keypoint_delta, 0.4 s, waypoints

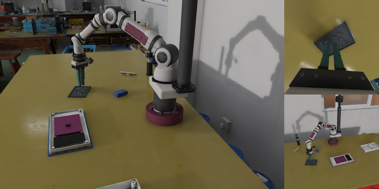R -341 493 1254, -5 100 4, -65 0 -76, 12. Camera 1303, 0 41 91, 100 0 0

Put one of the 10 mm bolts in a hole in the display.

R499506506474500498511500484
